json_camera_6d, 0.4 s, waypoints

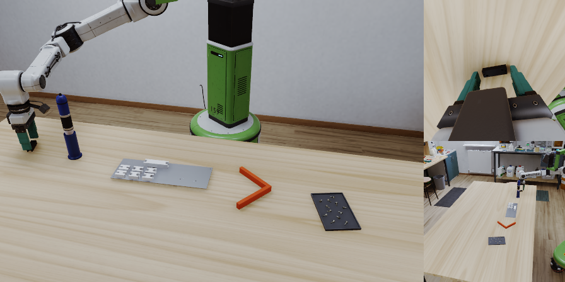R -648 -1 1312, 1 85 53, -10 -53 84, 69. Base. Camera 721, 0 -85 -53
{"arm": {"position": [-0.648, -0.001, 1.312], "rotation": [-0.995, 0.060, -0.086, -0.105, -0.527, 0.844], "gripper": 0.069}, "base": [0.000, 0.000, 0.000]}

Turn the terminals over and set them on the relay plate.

{"arm": {"position": [-0.649, 0.011, 1.320], "rotation": [-0.994, 0.060, -0.087, -0.105, -0.527, 0.844], "gripper": 0.069}, "base": [0.000, 0.000, 0.000]}
